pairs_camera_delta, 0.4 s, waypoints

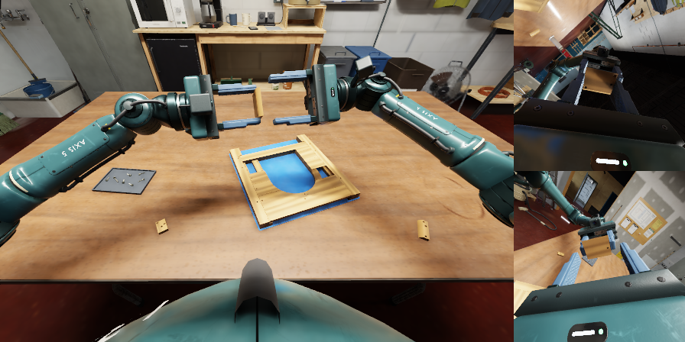R 41 -142 383, -98 13 -15, -12 -99 -7, 73. L -9 -131 381, 98 -14 15, -13 -99 -8, 52. Base. Head 0 44. Camera 428, 0 -72 -69

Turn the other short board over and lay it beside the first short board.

R: position x=-8 y=+3 z=-1 grip=-5 | L: grip=-3 | base forward=+0 left=+0 turn_left=+0.0
